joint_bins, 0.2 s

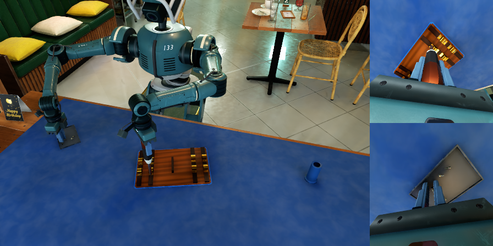R joints 90 59 -107 87 -91 73 105, 489 -374 776, 1 -3 -100, -97 -25 0, 12. L joints 96 23 -92 70 -85 93 6, 562 127 921, 0 0 -100, -65 -76 0, 30. Torso joints 307. Base. Camera 1201 518 1663, -72 -26 -64, -32 95 -3

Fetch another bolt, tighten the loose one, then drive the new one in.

129 129 129 129 129 130 128 27 128 128 128 128 128 128 128 0 128 128 128 128
